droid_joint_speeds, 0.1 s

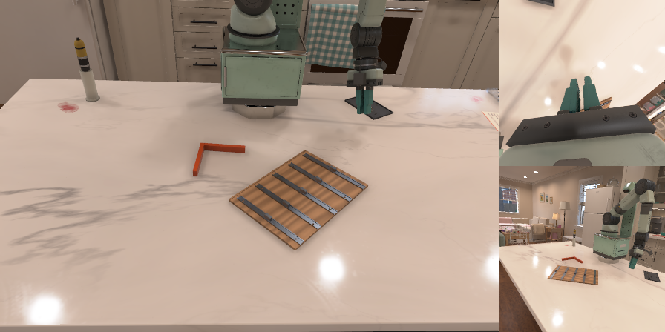R joints -80 47 0 132 74 -25 48, 158 319 81, 43 7 -90, 60 72 35, 13. Camera 1154 -93 649, -78 5 -62, 3 100 4

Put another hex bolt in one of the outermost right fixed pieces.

[-0.90, 0.32, 0.00, -0.33, 1.00, -0.55, -1.39, 0.87]
